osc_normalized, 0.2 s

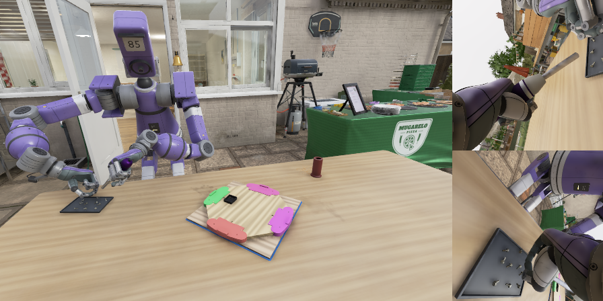R 449 -202 32, 45 48 -76, -82 56 -13, 0, tips 17 40 107, 19 50 108, 7 44 66, -10 41 59. L 560 -48 117, 73 12 -67, -51 75 -42, 0, tips 36 -65 102, 20 -35 71, 5 -35 71, -9 -31 66. Base. Camera 1214 188 464, -92 17 -36, 19 98 -3

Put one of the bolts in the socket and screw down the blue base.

[0.000, 0.000, 0.000, -0.001, 0.008, -0.014, 1.00, -0.001, -0.018, 0.004, 0.000, 0.024, -0.001, 0.000, 0.003, 0.009, 0.000, 0.000, 0.000, 0.030, 0.275, 0.045, -0.045, -0.076, -0.074, 1.00, 0.000, 0.000, 0.000, 0.000, 0.000, 0.000, 0.000, 0.000, 0.000, 0.000, 0.000, 0.000, 0.000, 0.000, 0.000]
